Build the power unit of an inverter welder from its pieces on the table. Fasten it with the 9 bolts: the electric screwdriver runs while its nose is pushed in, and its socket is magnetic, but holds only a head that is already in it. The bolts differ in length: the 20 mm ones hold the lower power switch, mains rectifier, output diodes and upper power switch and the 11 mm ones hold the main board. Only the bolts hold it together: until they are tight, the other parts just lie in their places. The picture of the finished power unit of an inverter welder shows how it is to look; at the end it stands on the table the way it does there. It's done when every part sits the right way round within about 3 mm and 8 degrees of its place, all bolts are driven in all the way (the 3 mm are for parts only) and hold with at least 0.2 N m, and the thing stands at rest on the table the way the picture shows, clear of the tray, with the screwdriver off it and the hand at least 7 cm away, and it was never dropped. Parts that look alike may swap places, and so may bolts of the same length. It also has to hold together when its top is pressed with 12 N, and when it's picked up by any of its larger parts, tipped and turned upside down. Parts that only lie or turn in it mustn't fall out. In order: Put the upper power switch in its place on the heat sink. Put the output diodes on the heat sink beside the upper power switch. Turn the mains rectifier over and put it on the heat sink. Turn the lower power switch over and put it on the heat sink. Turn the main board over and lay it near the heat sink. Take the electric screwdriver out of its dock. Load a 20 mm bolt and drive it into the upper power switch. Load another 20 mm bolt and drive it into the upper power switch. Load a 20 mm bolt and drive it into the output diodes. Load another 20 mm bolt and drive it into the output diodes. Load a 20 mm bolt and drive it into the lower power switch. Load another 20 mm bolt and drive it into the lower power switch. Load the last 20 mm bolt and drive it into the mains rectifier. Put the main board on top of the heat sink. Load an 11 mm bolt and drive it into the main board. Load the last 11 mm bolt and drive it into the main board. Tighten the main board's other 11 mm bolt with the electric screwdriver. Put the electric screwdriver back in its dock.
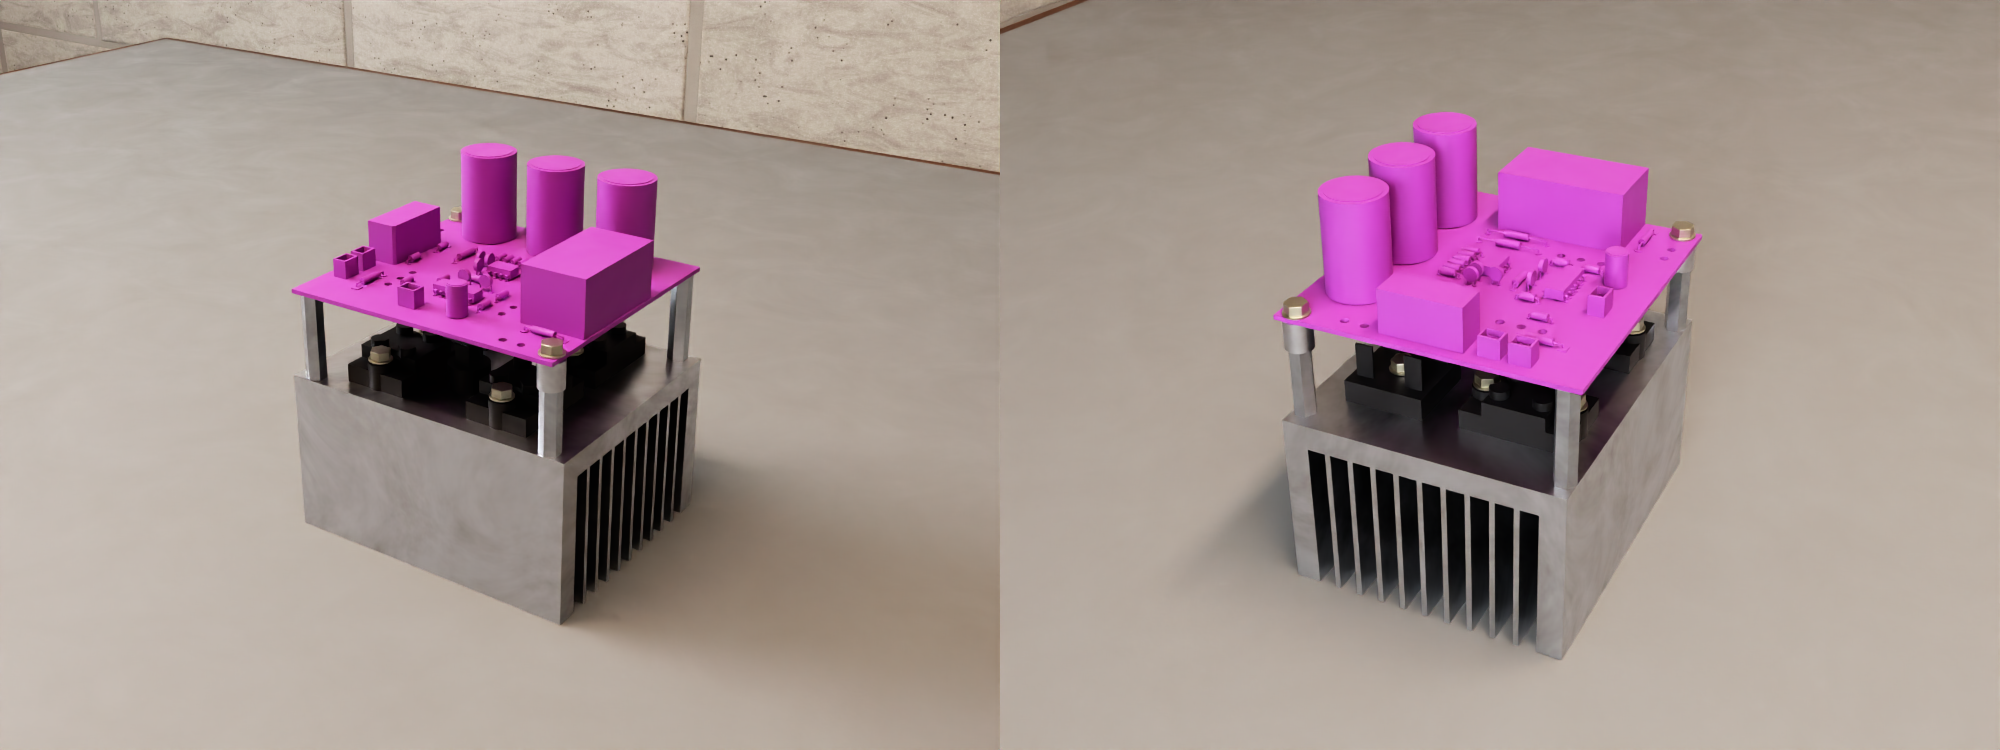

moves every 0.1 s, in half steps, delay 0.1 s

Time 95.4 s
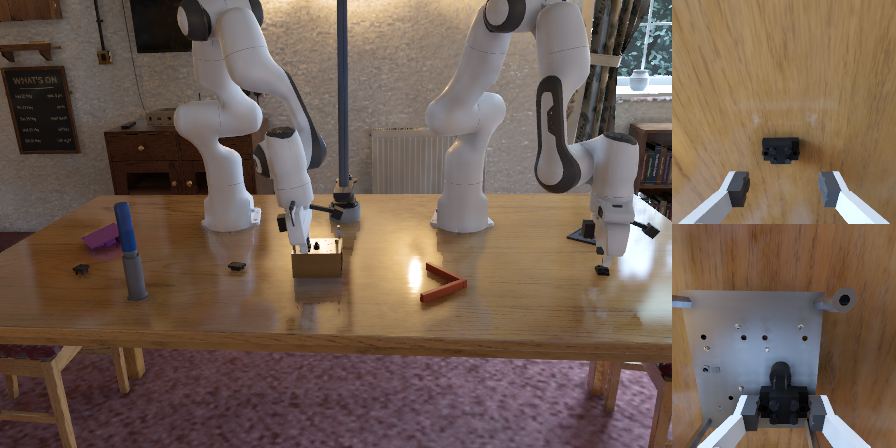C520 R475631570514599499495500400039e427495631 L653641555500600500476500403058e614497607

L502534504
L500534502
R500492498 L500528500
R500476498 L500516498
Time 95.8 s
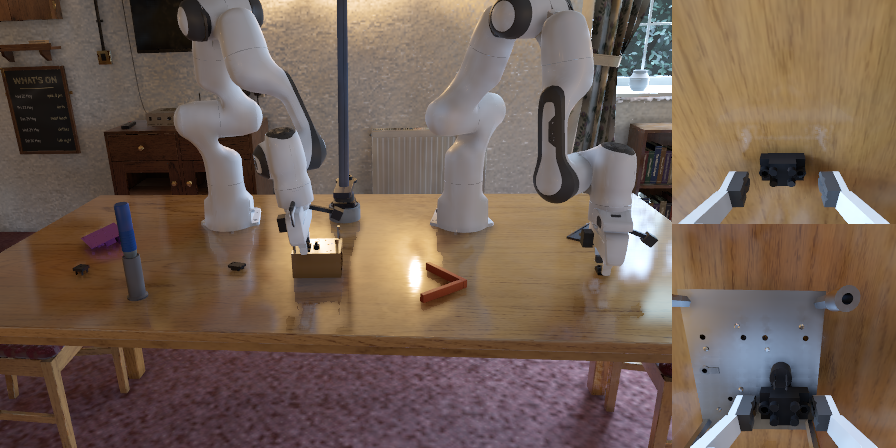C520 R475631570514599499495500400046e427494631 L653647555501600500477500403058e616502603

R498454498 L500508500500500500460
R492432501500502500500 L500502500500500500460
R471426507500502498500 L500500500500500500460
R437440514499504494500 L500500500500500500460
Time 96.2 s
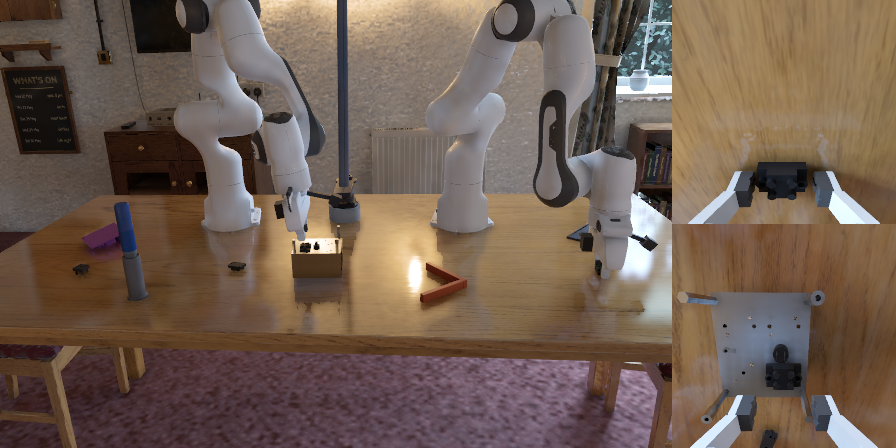C520 R473619571515599499494500400046e423489642 L653648555500600500477500403039e617502602

R409464519499506492500 L500500500500500500490
R400484524499506492500 L500500500500500500490
R398498524499504492500 L500500500500500500490
R396506524499504492500
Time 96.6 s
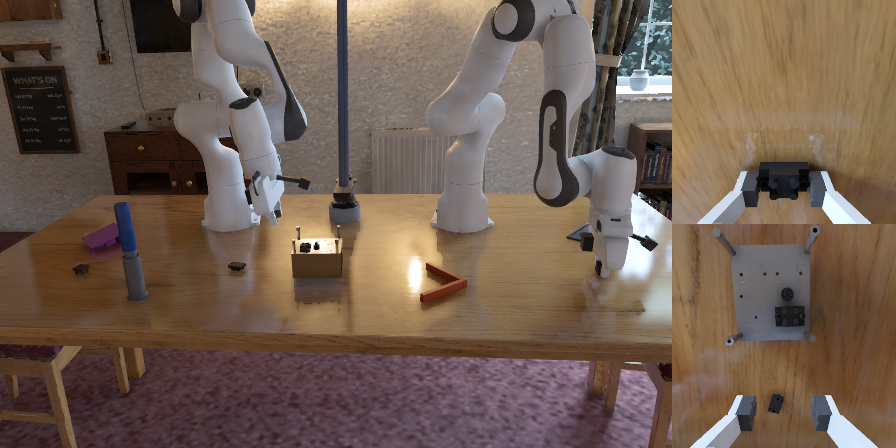C520 R453614575521598497490499400046e419485656 L653648555500600500477500403039e617502602

R394508525497506494500 L498492500
R394510525497506494500 L496478500
R392512525499506494500 L484460498504502500500
R392512525501506492500 L457448494512506503500
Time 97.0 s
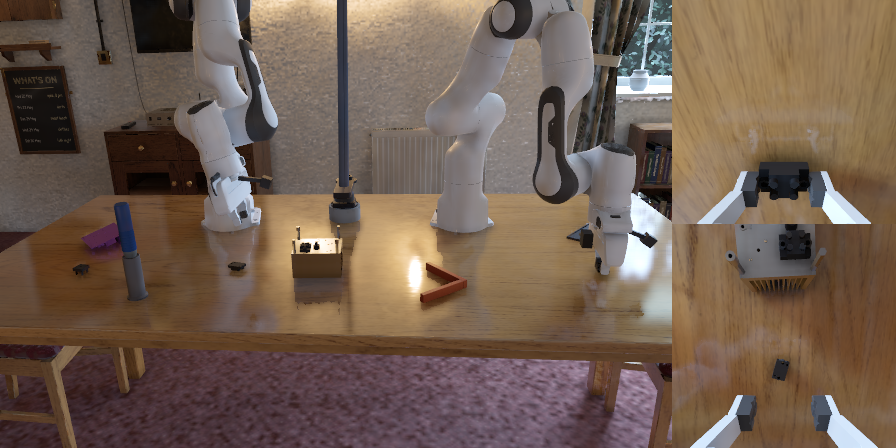C520 R431616580527596494487497401046e414483662 L651643555500600501477501403039e614499605

R394510525499506492500 L430444487520508504500
R394508525499506494500 L410448483524510504500
R394510523499506494500 L400454482527512505500
R391510519499506494500 L398456482529512507500
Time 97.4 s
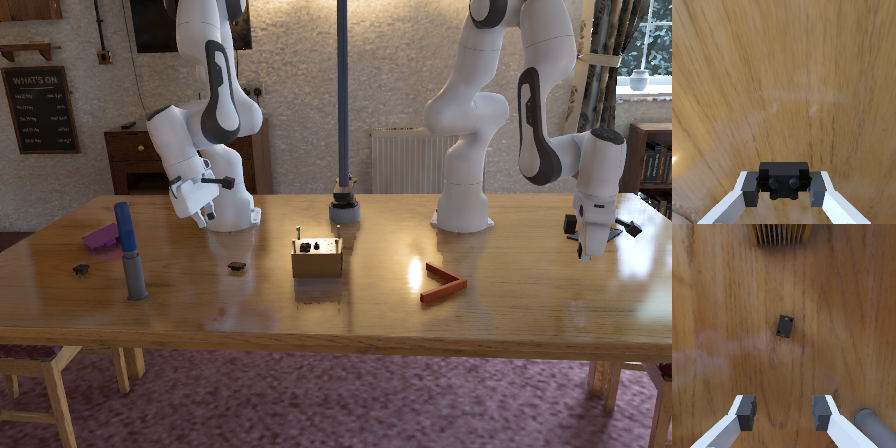C520 R408617585533594492483497402046e410483664 L634633552498599517470515406039e603493611

R391512519499506492500 L398456482529510509500
R391512517499506492500 L396456480527510509500
R391512515499506492500 L396456480527510509500
R391512511499506494500 L396458482529512509500
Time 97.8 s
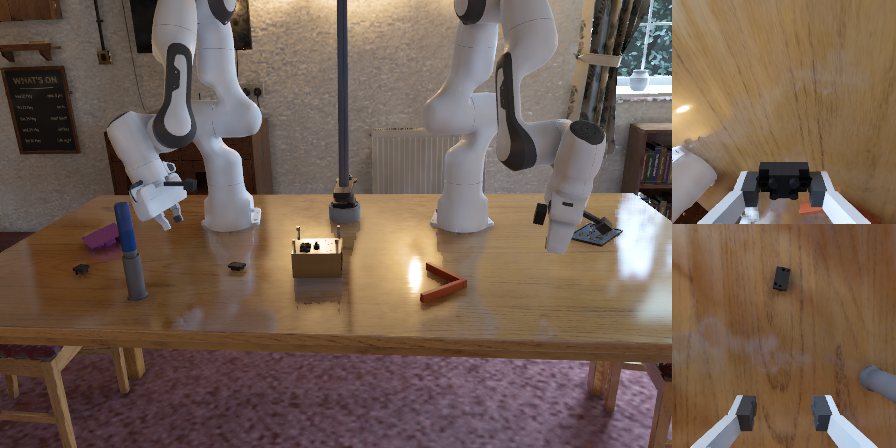C520 R386620589538592489479497402046e404484660 L613624548495593536462532413039e597491612

R392512505499506494500 L396456482529510511500
R391512499499506492500 L396456486529510511500
R391512495499506492500 L395456492527510513500
R393516493499506492500 L395454498527510513500
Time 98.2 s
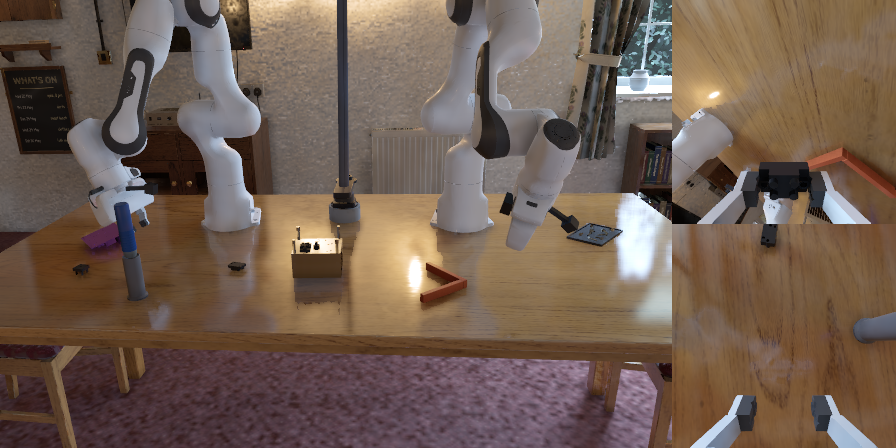C520 R362622589543589487475498403046e397487649 L591614545493584554453545424039e592493609

R397522490499506492500 L396452504529508513500
R398528488499506492500 L398450510531508513500
R400534488499504492500 L401448518530508515500
R404538489499504492500e445554433 L404444528530506515500
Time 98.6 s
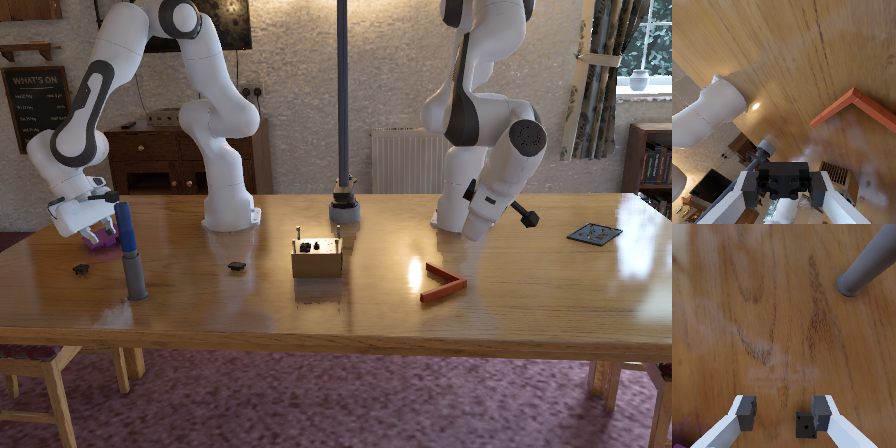C520 R338629586549586485472500404046e386495634 L568602548490569572443555439039e588495605

R415540492499506492500 L405444538530506515500
R433538493497506494500 L408446545530506515500
R451532493498504496500 L408450549530506515500
R469522495 L407458553530506515500
